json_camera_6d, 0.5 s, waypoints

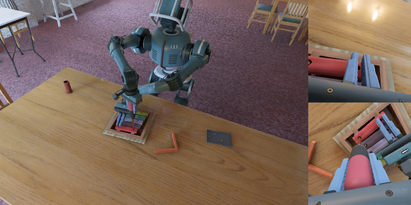R -117 36 1068, -2 73 68, -76 -45 47, 35. L -207 128 1179, -28 91 -30, -95 -23 20, 8. Base. Camera 1718, 3 -74 -67
{"right": {"position": [-0.117, 0.036, 1.068], "rotation": [-0.650, 0.511, -0.562, -0.760, -0.454, 0.466], "gripper": 0.035}, "left": {"position": [-0.207, 0.128, 1.179], "rotation": [-0.117, -0.341, -0.933, -0.953, -0.226, 0.202], "gripper": 0.008}, "base": [0.000, 0.000, 0.000]}

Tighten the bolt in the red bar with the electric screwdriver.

{"right": {"position": [-0.118, 0.048, 1.082], "rotation": [-0.648, 0.512, -0.564, -0.762, -0.452, 0.464], "gripper": 0.000}, "left": {"position": [-0.207, 0.135, 1.189], "rotation": [-0.118, -0.342, -0.932, -0.953, -0.226, 0.203], "gripper": 0.009}, "base": [0.000, 0.000, 0.000]}
